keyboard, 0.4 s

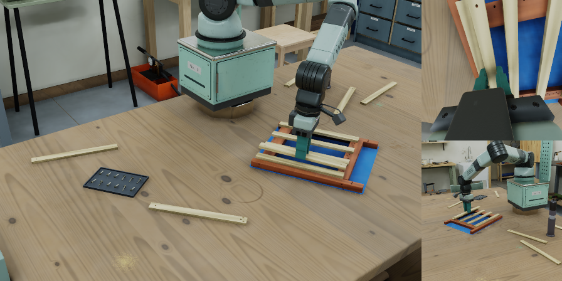R 253 724 1185, -3 100 0, 42 2 91, 20. Camera 778, 0 50 87, 100 0 0

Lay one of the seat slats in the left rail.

> f7 w1 x20
